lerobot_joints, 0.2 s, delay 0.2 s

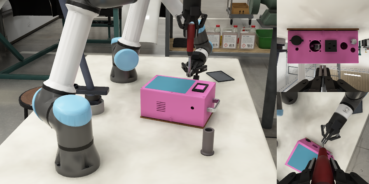R joints 47 24 65 88 90 120, 415 155 324, 0 1 -100, 96 28 0, 37. L joints -17 16 124 69 33 16, 419 178 131, -26 -95 -18, 97 -26 0, 2. Camera 427 -1422 690, -14 91 -38, 99 15 -2
{"right_j1.pos": 46.8, "right_j2.pos": 23.7, "right_j3.pos": 64.5, "right_j4.pos": 88.1, "right_j5.pos": 89.7, "right_j6.pos": 120.3, "right_grip.pos": 43, "left_j1.pos": -16.7, "left_j2.pos": 16.3, "left_j3.pos": 124.3, "left_j4.pos": 69.3, "left_j5.pos": 33.2, "left_j6.pos": 15.9, "left_grip.pos": 2}

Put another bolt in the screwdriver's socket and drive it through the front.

{"right_j1.pos": 46.8, "right_j2.pos": 23.7, "right_j3.pos": 62.5, "right_j4.pos": 86.2, "right_j5.pos": 89.7, "right_j6.pos": 127.8, "right_grip.pos": 32, "left_j1.pos": -16.7, "left_j2.pos": 16.4, "left_j3.pos": 124.3, "left_j4.pos": 69.4, "left_j5.pos": 33.2, "left_j6.pos": 15.9, "left_grip.pos": 0}
